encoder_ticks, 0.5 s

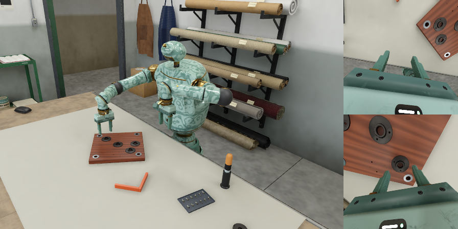R joints 86 15 -70 69 110 -120 3, 603 -94 84, 0 1 -100, 100 -4 0, 60. L joints 131 62 -104 120 143 -113 94, 438 282 233, 0 0 -100, 0 -100 0, 60. Torso joints 229. Base. Camera 1249 1229 863, -61 -67 -42, -75 66 4
3023,2223,1249,2838,3304,679,2083,60,3535,2757,861,3410,3679,757,3114,60,229,0,0,2048

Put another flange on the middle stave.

3017,2269,1241,2899,3318,679,2136,64,3536,2756,861,3411,3679,757,3115,60,229,0,0,2048
